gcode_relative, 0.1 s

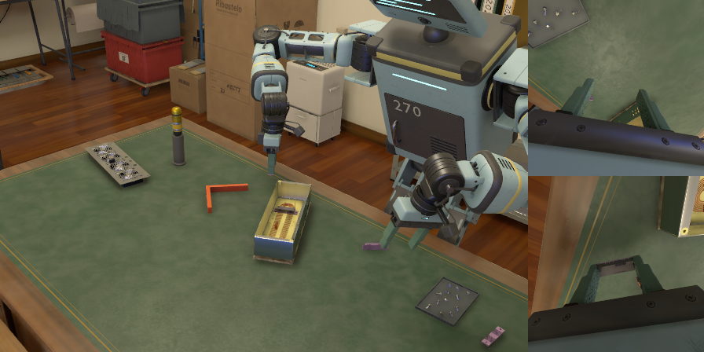R 388 -338 73, 0 0 -100, 77 64 0, 52. L 567 241 164, 6 -32 -94, 86 -46 21, 66. Base. Camera 1550 775 918, -62 -62 -48, -71 70 2

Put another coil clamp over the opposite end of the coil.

T1 G91 G1 X3.3 Y3.7 Z1.5 A0.0 B0.0 C-1.5 S50.0
